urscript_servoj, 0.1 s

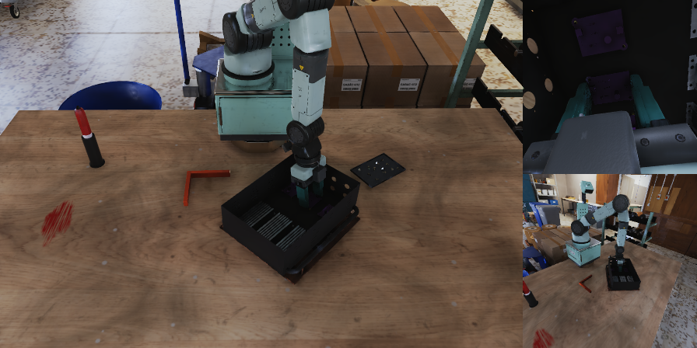R joints -25 50 1 129 -22 -9 1, 339 149 42, 12 13 -98, 72 -69 -1, 52. Camera 1176 1 897, -74 1 -67, 1 100 0
servoj([-0.4350, 0.8767, 0.0109, 2.2508, -0.3794, -0.1606, 0.0223])
rq_move(113)

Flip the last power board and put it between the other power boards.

servoj([-0.4360, 0.8797, 0.0098, 2.2498, -0.3788, -0.1629, 0.0221])
rq_move(118)
